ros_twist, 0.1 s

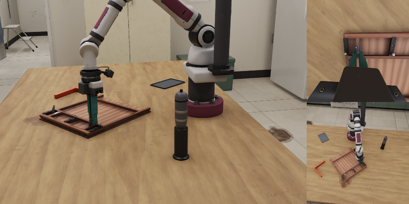R 410 118 797, 2 9 -100, 57 -82 -6, 6. Camera 360 1285 1254, -13 -94 -33, -99 14 -2

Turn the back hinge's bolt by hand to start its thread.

twist: {linear: {x: 0.000, y: 0.000, z: 0.000}, angular: {x: 0.00, y: 0.00, z: 0.00}}
gripper: {position: 0.005}
